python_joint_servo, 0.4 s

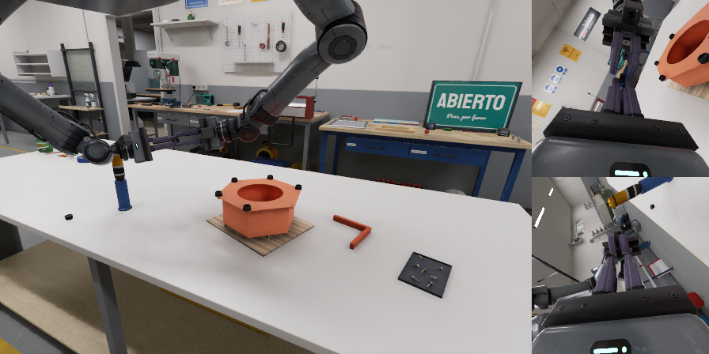R joints 58 17 -117 85 -12 42 -43, 222 122 1048, -60 78 -20, -5 -28 -96, 18. L joints -51 1 8 100 -41 41 87, 225 159 1036, 89 -45 8, -5 -29 -96, 8. Torso joints 664. Base. Camera -272 -577 1221, 75 57 -33, 61 -80 2
right.servo_j([1.008, 0.298, -2.041, 1.488, -0.202, 0.738, -0.749])
right.gripper.move(0.018)
left.servo_j([-0.885, 0.023, 0.132, 1.748, -0.718, 0.723, 1.514])
left.gripper.move(0.008)
torso.move(0.664)
base.move(0.000, 0.000, 0.000)

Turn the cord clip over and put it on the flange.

right.servo_j([1.005, 0.294, -2.040, 1.486, -0.201, 0.736, -0.750])
right.gripper.move(0.000)
left.gripper.move(0.000)
